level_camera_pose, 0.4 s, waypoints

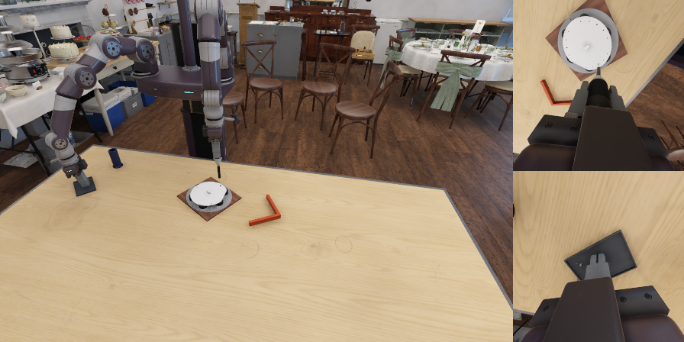R -759 765 926, 11 99 4, 29 1 -96, 2. L -151 579 909, 0 100 0, -7 0 100, 37. Base. Camera 782, 1 59 80, 100 -2 0
R310691481511599504529501404002 L462645477500600500493500600037 B500500500

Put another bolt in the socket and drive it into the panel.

R311685481512599504525500403003 L455646476492599508472490595028
